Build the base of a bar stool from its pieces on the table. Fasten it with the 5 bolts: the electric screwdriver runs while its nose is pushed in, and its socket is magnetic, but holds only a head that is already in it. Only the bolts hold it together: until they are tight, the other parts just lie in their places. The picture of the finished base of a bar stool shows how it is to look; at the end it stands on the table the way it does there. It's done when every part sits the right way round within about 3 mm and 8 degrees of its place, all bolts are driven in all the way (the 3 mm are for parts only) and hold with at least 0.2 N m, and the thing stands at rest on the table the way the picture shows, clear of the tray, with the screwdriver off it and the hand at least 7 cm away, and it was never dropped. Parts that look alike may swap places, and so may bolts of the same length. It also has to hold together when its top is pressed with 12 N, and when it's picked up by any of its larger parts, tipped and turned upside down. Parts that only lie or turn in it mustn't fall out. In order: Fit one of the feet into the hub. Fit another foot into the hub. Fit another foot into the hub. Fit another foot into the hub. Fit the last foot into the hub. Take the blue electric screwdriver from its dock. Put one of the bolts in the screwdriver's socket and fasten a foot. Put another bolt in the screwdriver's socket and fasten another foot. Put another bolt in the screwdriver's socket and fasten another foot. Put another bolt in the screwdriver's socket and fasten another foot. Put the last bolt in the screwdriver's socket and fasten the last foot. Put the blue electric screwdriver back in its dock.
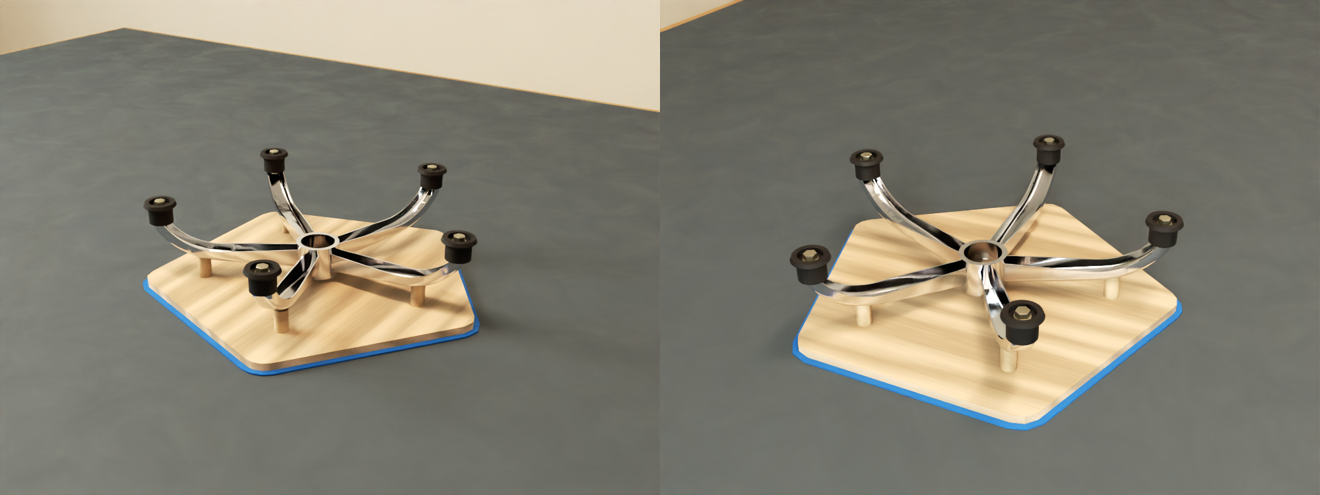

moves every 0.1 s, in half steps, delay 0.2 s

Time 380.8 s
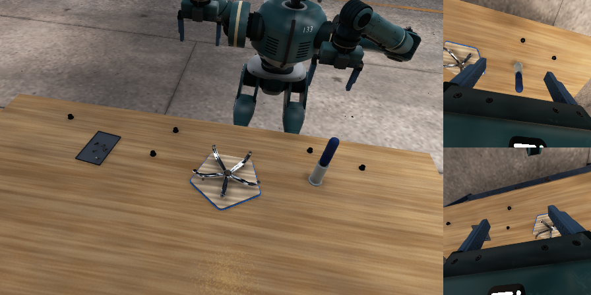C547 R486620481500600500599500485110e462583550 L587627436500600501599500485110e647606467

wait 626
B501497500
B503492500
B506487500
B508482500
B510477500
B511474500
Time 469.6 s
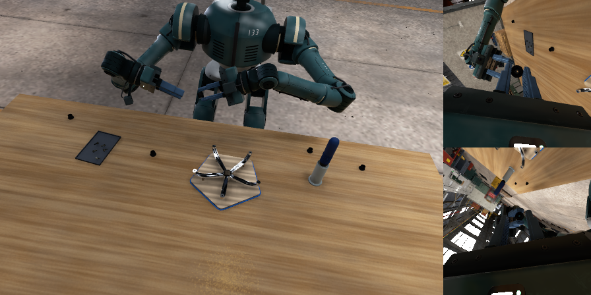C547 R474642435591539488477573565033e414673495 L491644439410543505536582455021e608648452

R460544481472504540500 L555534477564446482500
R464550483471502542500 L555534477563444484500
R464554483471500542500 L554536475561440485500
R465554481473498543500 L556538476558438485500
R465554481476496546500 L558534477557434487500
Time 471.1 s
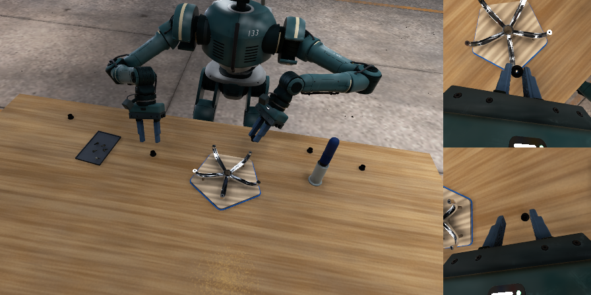C547 R447685423505588452403515518046e404669505 L536676422456584469452508588021e630637464

R500520500498498513500 L503520499508478502500
R502510501 L501508498504490502500
hold
hold
hold
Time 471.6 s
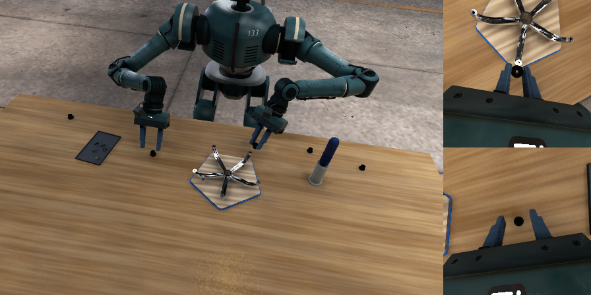C547 R446692422492587451401500516046e405670504 L537682421464587466430499572021e628639463

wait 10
L498502499500500500508
L495504497
L489506495499500502500
L485508490
L485508490498500504500
L486508491
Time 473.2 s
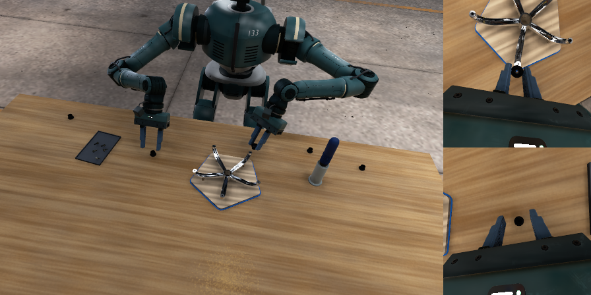C547 R446692423493587451401500516046e406670504 L536683421463587466431499572022e627640463

L492510494
L496510498
L499510502499500502500
L499510502
L500512500
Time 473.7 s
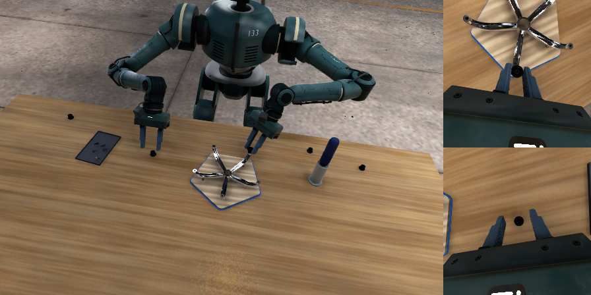C547 R446692423493587451401500516046e406670504 L533686419462586465431499572022e625641461

L500516500
L503516499
L503512499
hold
L503510499
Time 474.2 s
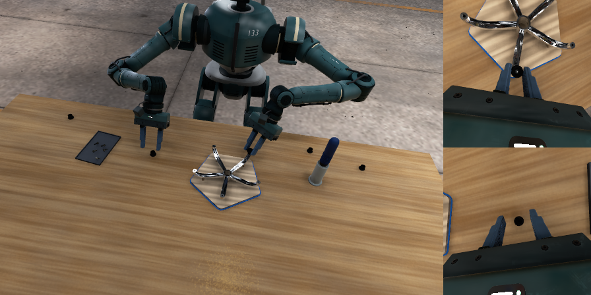C547 R446692423493587451401500516046e405670504 L533687419461585464431498572021e626643461

hold
hold
hold
hold
hold
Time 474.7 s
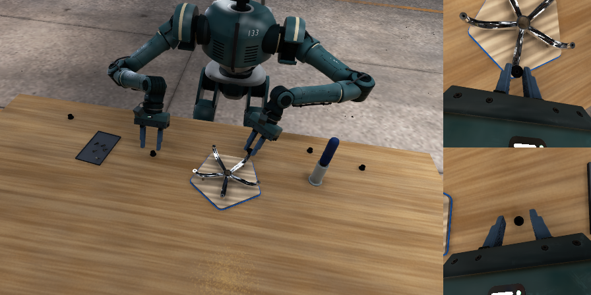C547 R446692423493587451401500516046e405670504 L533688419461585464431498572021e626643462

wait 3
L503510499504498502500
L503510499506498505500
L503510499508500511500e513500510
L503510499508500515500
L503512499510500516500
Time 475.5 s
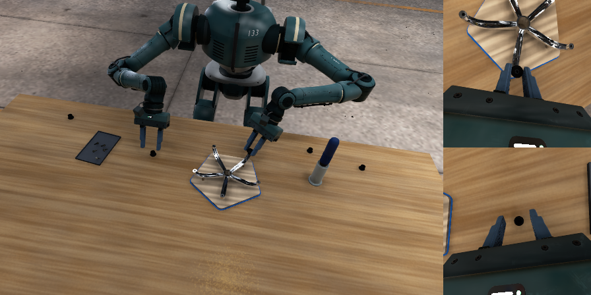C547 R446692423493587451401500516046e406670504 L533688419458584466431494572021e626643462

L503512499510500516500
L503510499507500512500
L503508499506498507500
L503506499503498504500
L503506499502500501500
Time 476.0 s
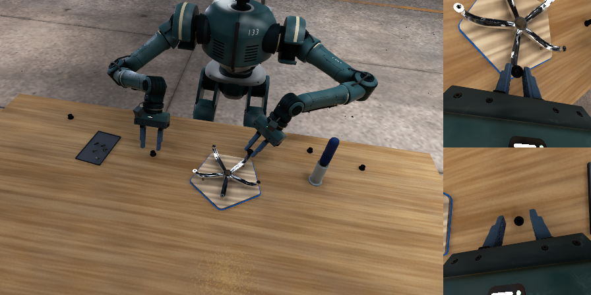C547 R446692423493587451401500516046e405670504 L533688419445579472433478571021e631645466

hold
hold
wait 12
L503508499501500498490
L503510499
L503512499501496498500
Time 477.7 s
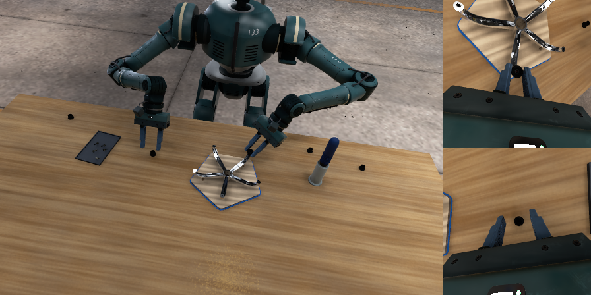C547 R446692423493587451401500516046e406670504 L533689419444578473433477571021e631645467

L503514499501492498500
L503514499504486497500
L504516497504480497500
L502516496502476496500
L504514497504474497500
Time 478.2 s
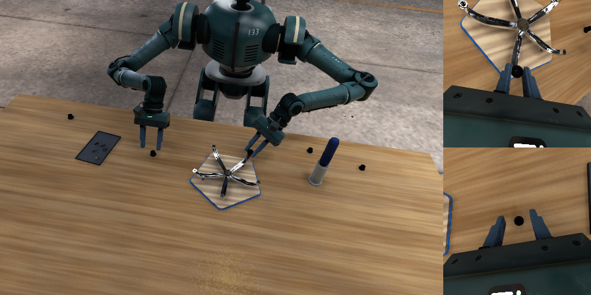C547 R446692423493587451401500516046e406670504 L533689419446578469428476566021e631645467

L504514497504476497500
L504514497503480499500
L501514498503486499500
hold
hold
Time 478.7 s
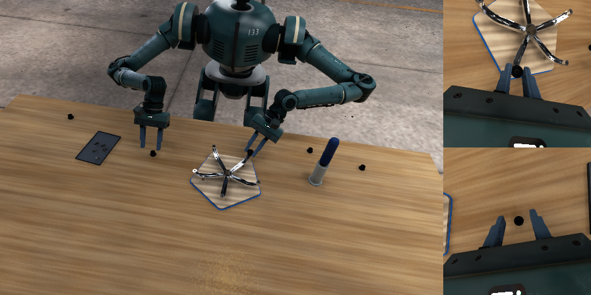C547 R446692423493587451401500516046e405670504 L533689418453578459417476551021e630647466

hold
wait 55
L503514499504498497515
L503514499504498497514
hold
L499500497500500500500
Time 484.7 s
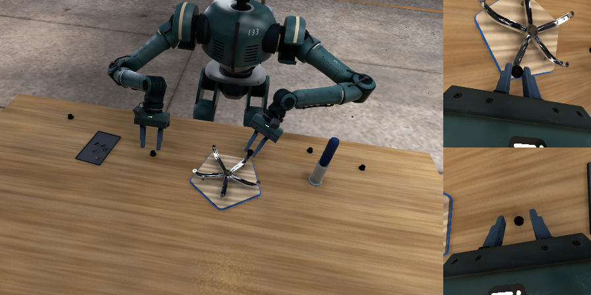C547 R446692423493587451401500516046e405670504 L533690419454579458416477548025e630647465

R500502500500500500484
R500508500 L502496501
R502516501 L502490501
R501524503 L502484501
R499528502 L499478502
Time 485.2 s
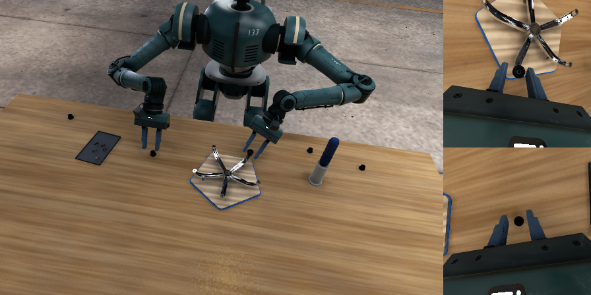C547 R446693423493587451401500516031e406670505 L534690418455579459415477548035e629647465

R500526500 L499474502
R502520501 L500474500
R502514501 L501480498
R500508500 L501488498
L500494500
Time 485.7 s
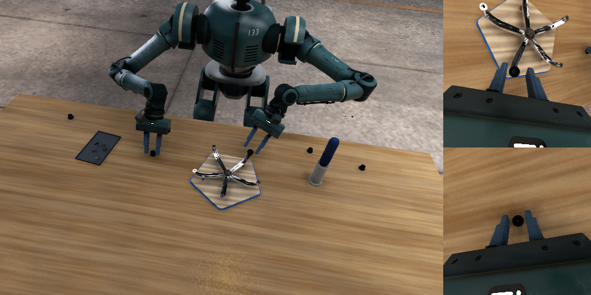C547 R447699423493587451401500516030e406672507 L534683418455579459415477548035e629645465

L500498500
hold
R500500500500500500470
hold
hold
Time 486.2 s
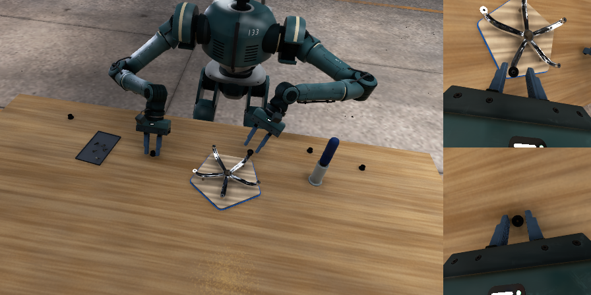C547 R447700423493587451401500516030e406673507 L534682418455579459415477548035e629644465

hold
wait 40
R500502500
R500494500500502496500 L498494499501500503500
R502482501499506488500 L498486499501498507505
R508460502499512473500 L496470498502494514500
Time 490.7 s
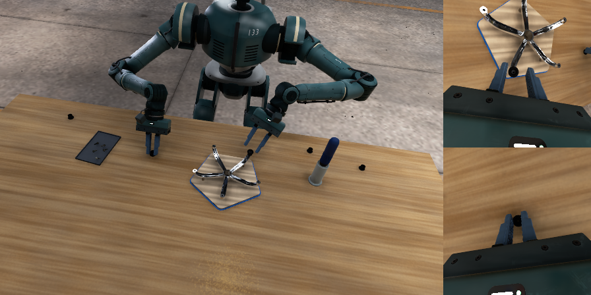C547 R447700423493587451401500516016e406673507 L534682418455579459415477548035e629644465

R517440501503520457500 L495456497504490520500
R529432494505526443500 L492444494508490526500
R544428488508532433500 L489438490508490530500
R557432487514532429500 L487438490510488531500
R568436488518530429500 L487438490510488531500e506490505
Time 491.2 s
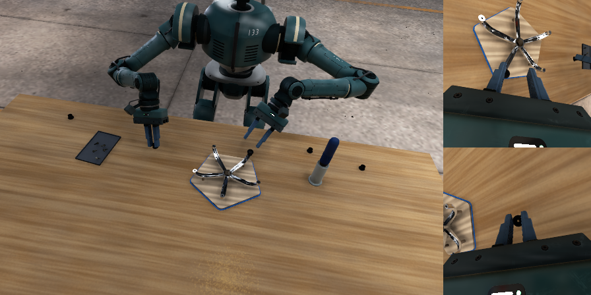C547 R451688423513586452410531530016e405672506 L532673418446573458417462542040e632643467

R572440488525530430500 L485440489510490531500
R575440491529528430500 L485438490512492530500
R575438491534524432500 L484440492514492531500
R575436491541520433500 L484440492513492533500
R576438490544516435500 L482442491514494531500
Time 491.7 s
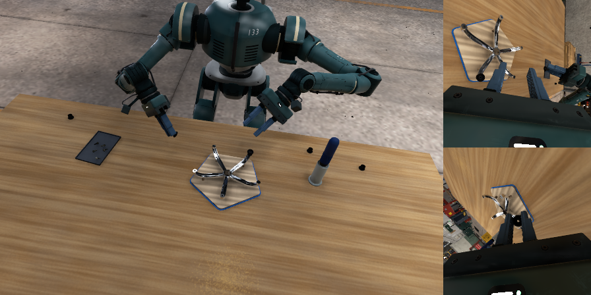C547 R469670420555572457460567562016e415676498 L528655415430559459429436528040e633641468

R576442490548514436500 L480442491513496528500
R576442490553510439500 L471450491515496529500
R573442491554504442500e564510464 L461464494515496529500e483502485
R566450492550500451500 L456482499514496527500
R560458491545500457500 L456496504511498523500
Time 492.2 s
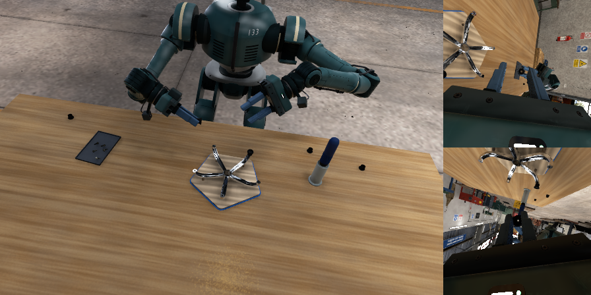C547 R488654417584546471506546589016e429679487 L523640413419544461447417516040e631642466

R543470494532500471500 L467504504507500517500
R526484497519498483500 L481504502505500509500
R512492499511498492500 L490502502
R504498500
hold
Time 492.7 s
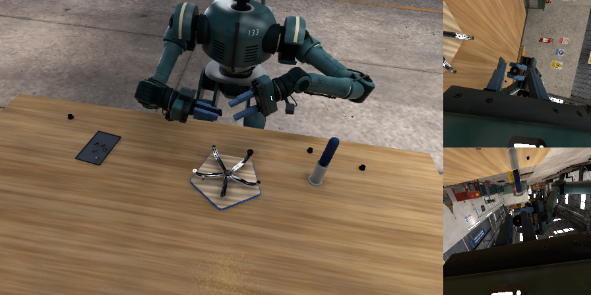C547 R504643415597518485515502599016e441680481 L513637413412530463466406504040e626645462

hold
hold
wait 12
L500500500500500500494
L496502500
L489502499
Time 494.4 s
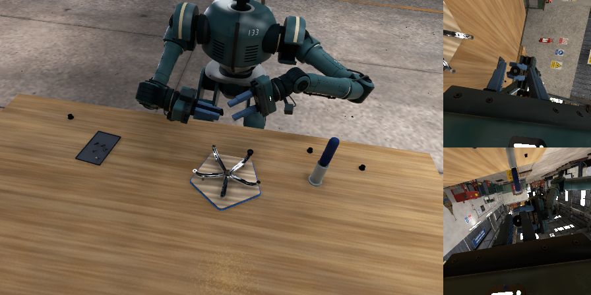C547 R504643415597517485515500599016e441680481 L512638413412530463466406504039e626645462

L483504499
L476506500
L475508501
L477508502
L486506502
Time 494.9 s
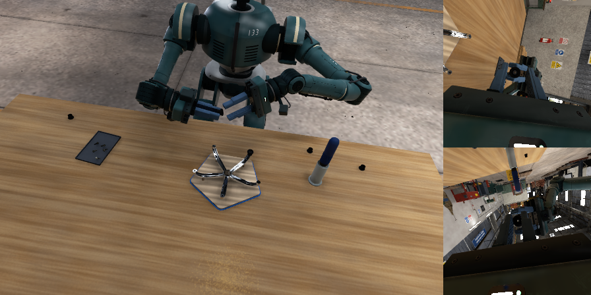C547 R504643415597517485515500599016e441680481 L508639413412530463466406504034e623645460

L490504502
hold
hold
L500500500500498500466
hold
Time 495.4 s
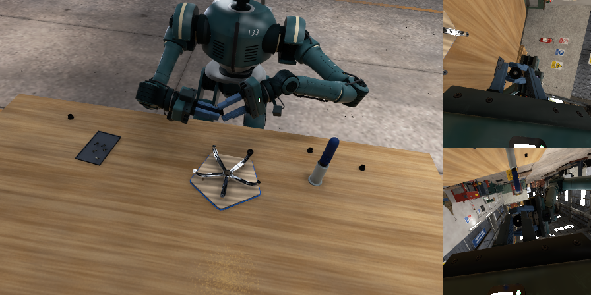C547 R504643415597517485515500599016e441680481 L505640413412530463466406504034e620646458

hold
hold
hold
L500498500
hold
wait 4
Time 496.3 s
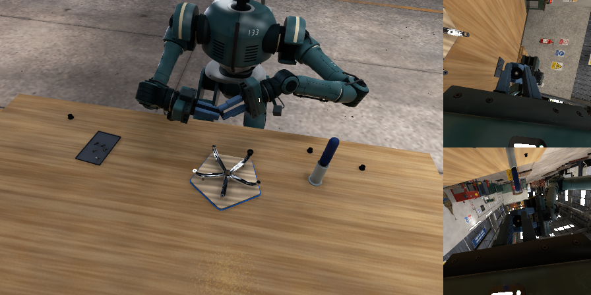C547 R504642415597517485515500599016e441680481 L505640413412531463465406504021e620646458

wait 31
R500502500500500500516
hold
hold
hold
hold
R496502500 L503500499
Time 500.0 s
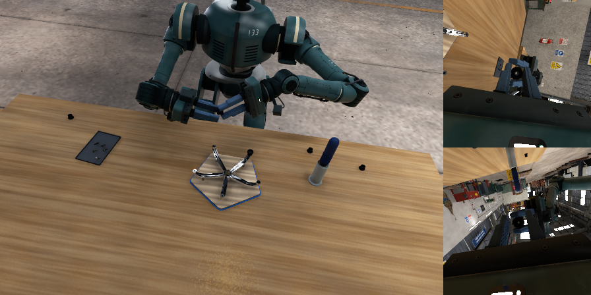C547 R504643415597517485515500599032e442680481 L505640413412530463466406504021e620646458

R488504501499500502500 L507498499
R474510503498500504500 L514496498
R461514508495502506514 L517496497499500497500
R444518515490504513500e468504520 L520498492495500491500
R427520523485504522500 L523502484493500486500
R414524528482504529500 L521514475492500480500
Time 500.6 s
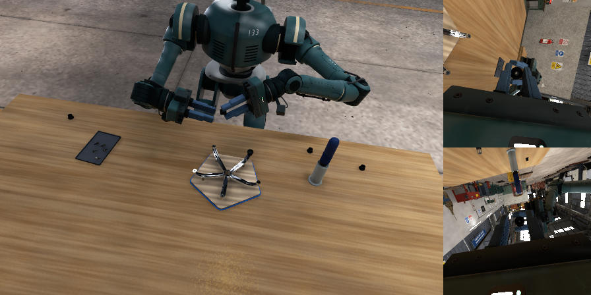C547 R499645416597519484516502599035e438681483 L508639413413531462465406504021e622645459

R406528530478504532500 L515526469488500474500
R401528535479502534500e438494541 L506534463486500469500
R399524540479502534500 L502538459487500467500
R401524537481500535500 L502540459488502465500
R399526536480498537500 L502542459488502465500e469478481
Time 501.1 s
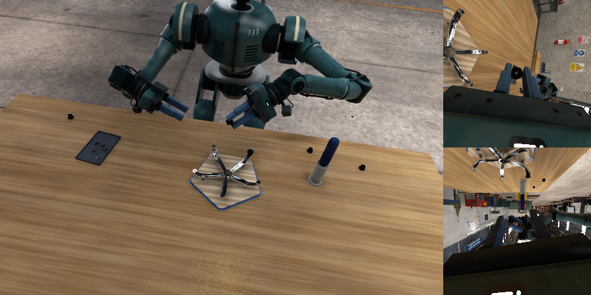C547 R475651424588541475516524596046e422680493 L512644405420545459446417513021e621642458

R401522537482498538500e439472558 L500540458488502465500
R401520537484496539500e435464562 L500540458490504466500
R403522536484494539500 L498542457490506464500
R407522533485494537500e450464567 L497542459490506464500
R404526534486494538500e453458575 L497544459492506465500
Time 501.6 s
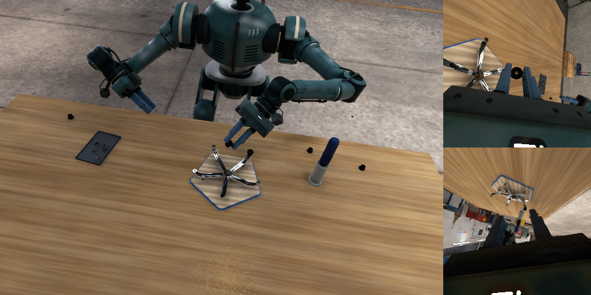C547 R447658434569564466502545589046e405673509 L512656394437563455423441524021e612638453

R403528536488494539500 L499542460494506466500
R404528534490494540500 L498542463494508466500
R404528534490492540500 L498544466496508467500
R402526533493490539500 L499548471497508465500
R403522531494490539500e491484547 L500550478498510468500
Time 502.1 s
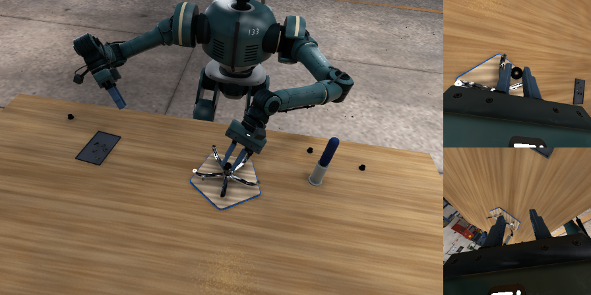C547 R423664443547579461481553583046e394663528 L512666384456577454411468532021e598634447

R407522533494492539500 L502546487498508472500
R408526536496490540500 L503538495499506479500
R404528534498490541500 L502524501500504487500
R403528531501490540500 L502514501501502494500
R402528533503490541500
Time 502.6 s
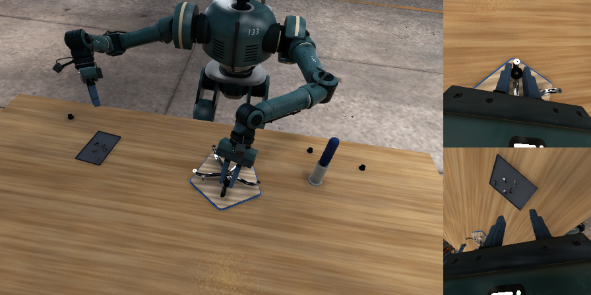C547 R394671454516589458452544576046e392660542 L511680377477586455409497541021e586635445

R403534536503490541500
R408544536503490539500
R419550530506490538500
R438556524506492534500
R459556516505494527500
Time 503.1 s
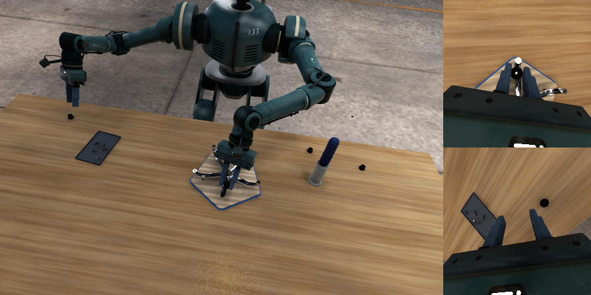C547 R367680463486590460431520570046e394664550 L512682377479587455409500542021e585635445

R479544508504496520500
R492530503503498512500
hold
hold
hold
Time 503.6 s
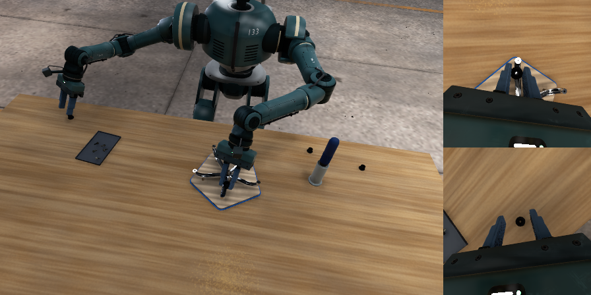C547 R357692467467587462425500566046e397669555 L512682377479587455409499542021e585635445

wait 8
L498500499500500500508
L497500496
L495502491
L493504483
L489508477
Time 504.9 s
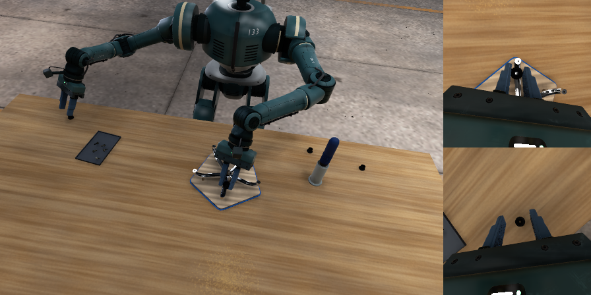C547 R357693467467587462425500566046e398669555 L511682377479587455409500542021e584635445

L488510479
L491510482
L494508488
L495508496
L497510501
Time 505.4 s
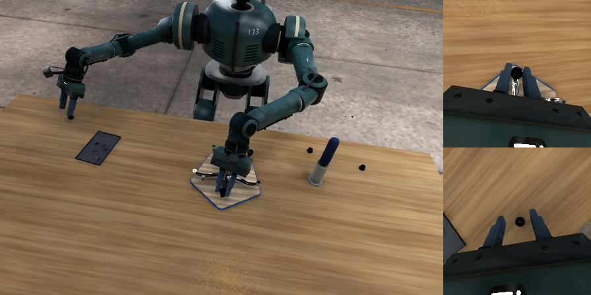C547 R357693467467587462425500566046e398669555 L509684372479587455409499542022e578636445

L500512500
L501510498499500502500
R500502500 L501514498
L503516499
L500514500
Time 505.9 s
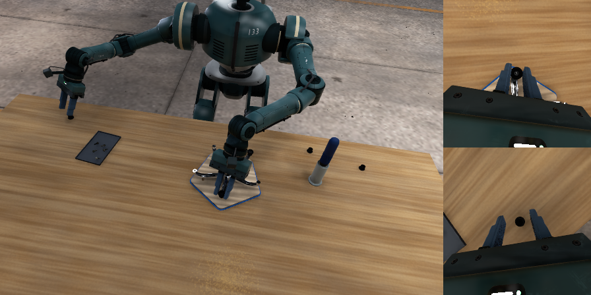C547 R357693467467587462425500566046e398669555 L508686371478586455409499542022e577637445

L500504500
hold
hold
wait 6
L500504500497500501500
L500504500494500504500
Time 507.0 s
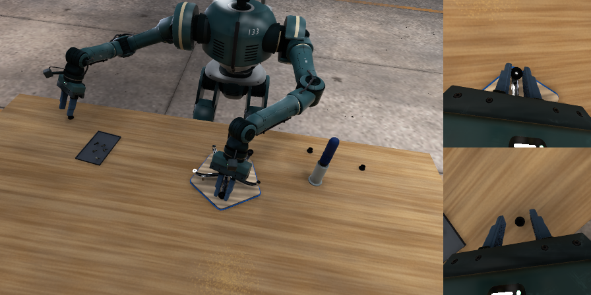C547 R357693467467587462425500566046e398669556 L508688371478586455409499542022e577638445

L500504500489500510500
L502504501485500513500
L502504501484500515500
L502504501484500515500
L502502501485500513500
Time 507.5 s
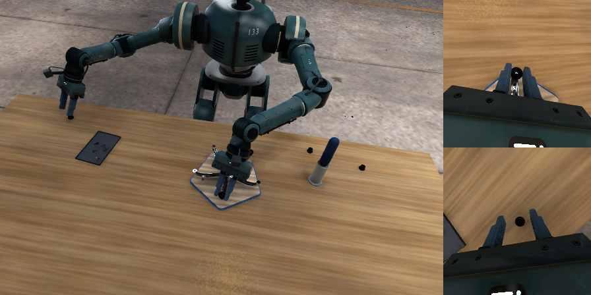C547 R357693467467587462425500566046e398669556 L508688371473581448409497542022e583640445

L502502501489500510500
L501504503493500506500
hold
hold
L502504501
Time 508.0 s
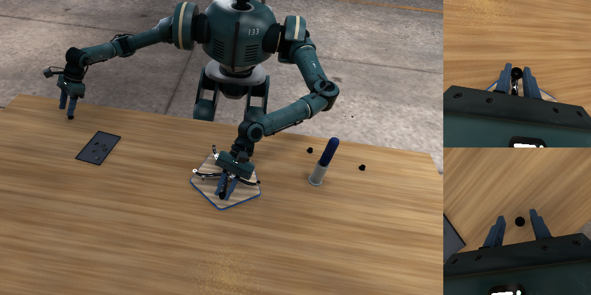C547 R357693467467587462425500566046e398669556 L508688371464570438410492543021e591643446

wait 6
L502504501501500498490
L502508501
L502512501
L501514503503494499500
L502516501503488499500
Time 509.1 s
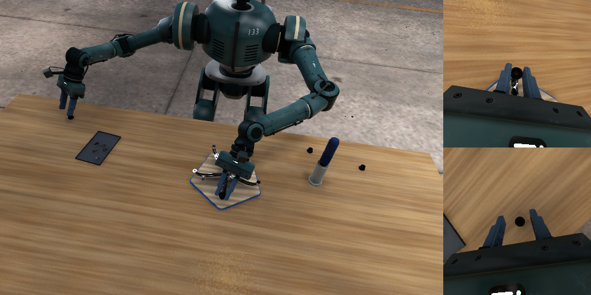C547 R357693467467587462425500566046e398669556 L508688371464570438410492543021e591643447

L504518502503484499500
L504518502503480499500
L504518502505476498500
L504518502505476498500
L504516502505480498500
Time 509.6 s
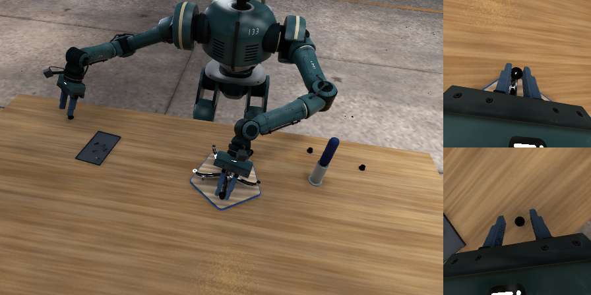C547 R357693467467587462425500566046e398669556 L509688371470569434407492535021e589644446

L504516502505484498500
hold
hold
L502516501503498499500
hold
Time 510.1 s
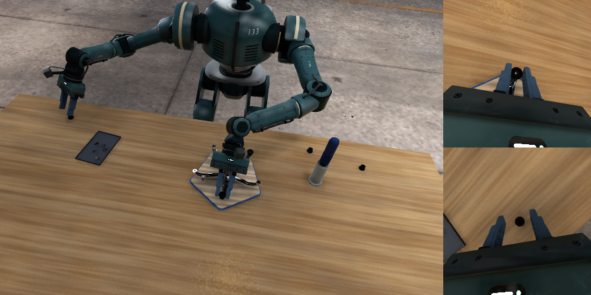C547 R357693467467587462425500566046e398669556 L509688371482569430402492518021e584644446

hold
Le498534504
hold
hold
hold
